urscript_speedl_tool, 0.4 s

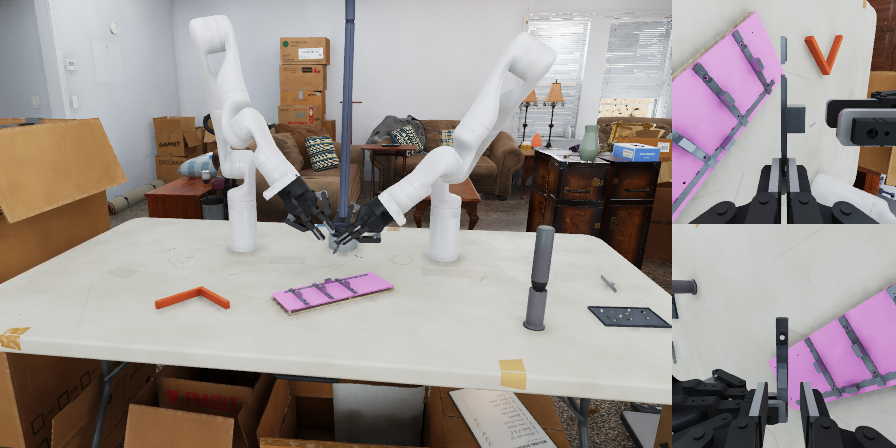R -33 351 1175, 61 79 -8, -78 62 11, 24. L 27 382 1207, -78 62 11, -61 -79 8, 3. Camera 542, 0 28 96, 100 0 0

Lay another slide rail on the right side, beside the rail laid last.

speedl(in_tool([0.003, -0.001, 0.060, 0.00, 0.00, 0.00]), a=5) # right
rq_move(183) # right
speedl(in_tool([0.000, 0.000, 0.000, 0.00, 0.00, 0.00]), a=5) # left
rq_move(255) # left
